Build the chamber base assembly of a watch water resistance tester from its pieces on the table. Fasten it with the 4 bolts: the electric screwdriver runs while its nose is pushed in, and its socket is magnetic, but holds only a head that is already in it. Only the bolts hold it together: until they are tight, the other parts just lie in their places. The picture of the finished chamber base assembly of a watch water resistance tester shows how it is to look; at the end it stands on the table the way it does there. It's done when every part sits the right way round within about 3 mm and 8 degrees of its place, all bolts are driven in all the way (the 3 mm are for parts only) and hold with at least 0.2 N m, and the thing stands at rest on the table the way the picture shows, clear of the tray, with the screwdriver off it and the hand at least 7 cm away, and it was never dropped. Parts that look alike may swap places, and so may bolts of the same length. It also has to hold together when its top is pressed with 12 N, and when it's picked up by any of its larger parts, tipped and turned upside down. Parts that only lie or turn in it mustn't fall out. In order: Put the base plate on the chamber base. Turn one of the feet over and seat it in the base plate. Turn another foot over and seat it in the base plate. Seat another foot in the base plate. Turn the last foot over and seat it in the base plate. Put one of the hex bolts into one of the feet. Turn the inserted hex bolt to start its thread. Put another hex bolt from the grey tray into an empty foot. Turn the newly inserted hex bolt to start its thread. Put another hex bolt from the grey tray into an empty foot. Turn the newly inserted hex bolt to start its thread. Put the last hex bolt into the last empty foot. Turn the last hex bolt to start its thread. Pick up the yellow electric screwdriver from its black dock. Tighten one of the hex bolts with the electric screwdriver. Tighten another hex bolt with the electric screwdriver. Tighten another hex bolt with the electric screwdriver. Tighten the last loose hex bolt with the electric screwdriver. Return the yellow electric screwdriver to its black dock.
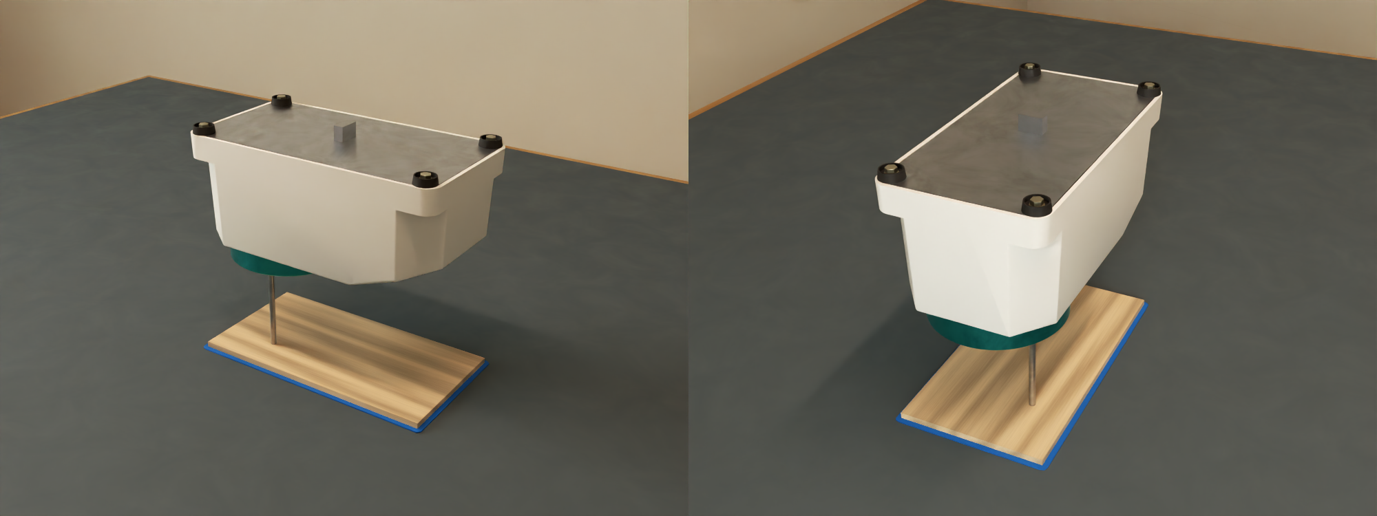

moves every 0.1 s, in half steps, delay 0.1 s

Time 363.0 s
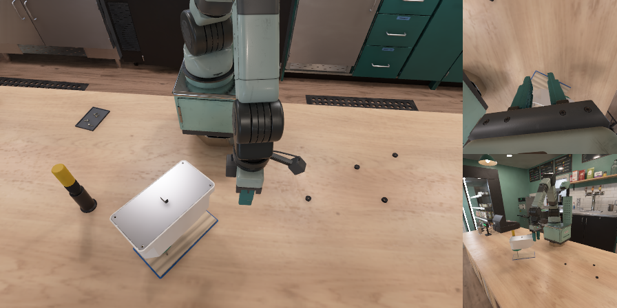C551 R510638330497600500497500400032e505519385

R567526519501462498500
R566526520499462497500
R563528521499462497500
R566532525500462500503
R563532526500462500500
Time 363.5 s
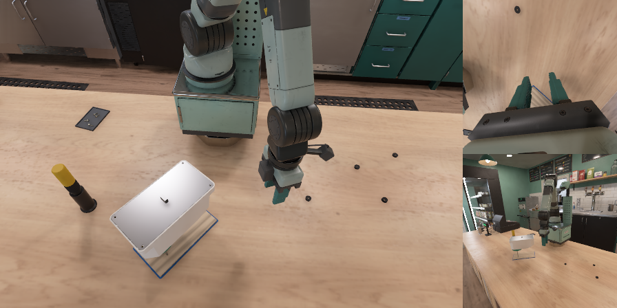C551 R528645335498600499533500405037e512522384

R564536529501462498500
R560538531501462498500
R560540536500460500503
R561542538500462500500
R559550542501464498500
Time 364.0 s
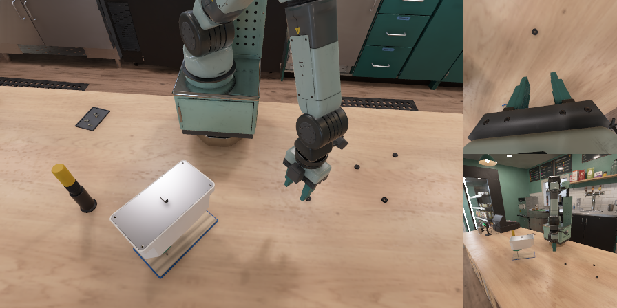C551 R544655343499600499564500423043e521528382

R559562546501462498500
R555570546501462498500
R547574540501468498500
R534574531500474500505
R521564520500480500500
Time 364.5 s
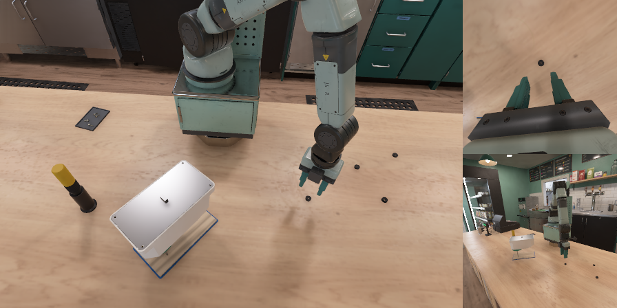C551 R559672355500600500586500448043e534539379

R509546509500486500500
R502528501500492500497
R500510500
hold
R500500500
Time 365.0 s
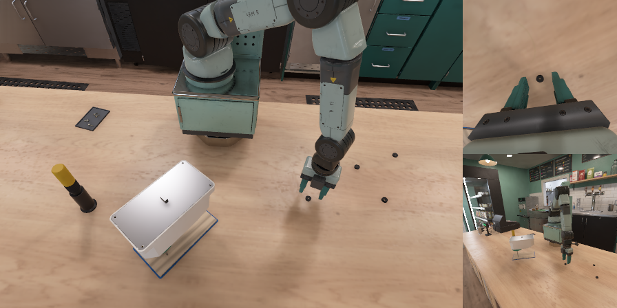C551 R562683357499600500591501459046e540548377

hold
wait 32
R500502500501500498491
R499506502
R496508503500500500485
R498510504
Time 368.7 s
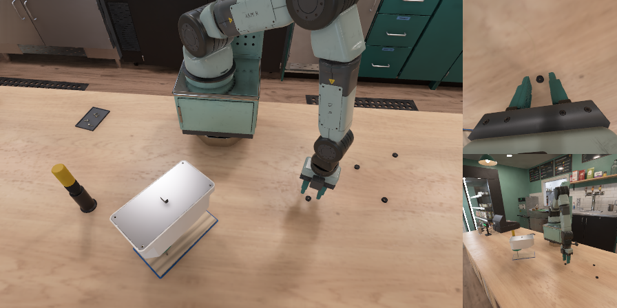C551 R562683358500600500591500459037e539548376

R499510502
R500510500
R500510500
R500512500
R500512500500500500503
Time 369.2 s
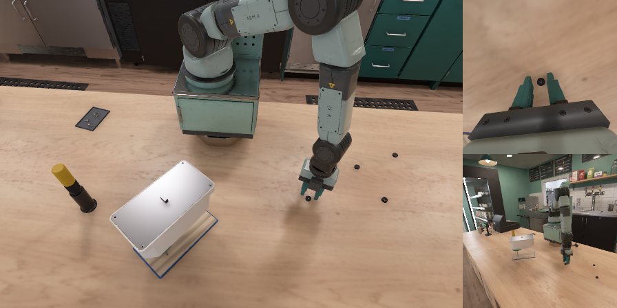C551 R561686358500600500591500459030e541550376

R500510500
R500508500
R500506500500500500495
R500506500
hold
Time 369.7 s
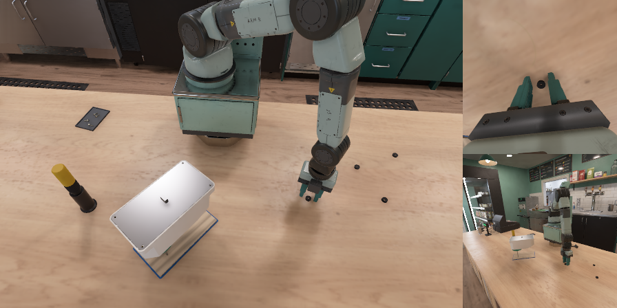C551 R561688358500600500591500459033e542552375

R500504500
R501504498
R501504498
R500500500
hold
hold
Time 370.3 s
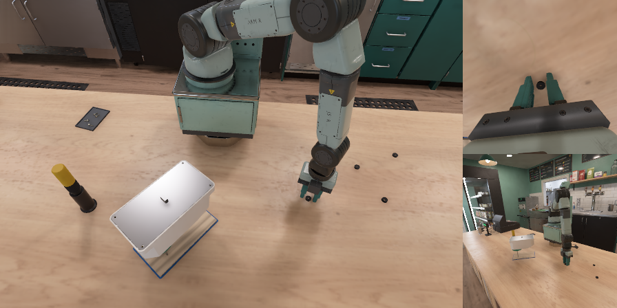C551 R562689358500600500591500459028e542553375

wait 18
R500500500500500500495
hold
R500500500500500500495
hold
R500500500500500500495
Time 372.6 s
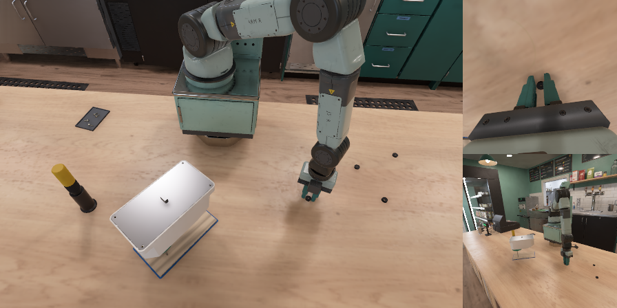C551 R561689358500600500591500459019e542553375

hold
R500500500500500500495
hold
R500500500500500500495
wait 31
R500488500
R500472500
R498448499504504497500
R494428495509508496500
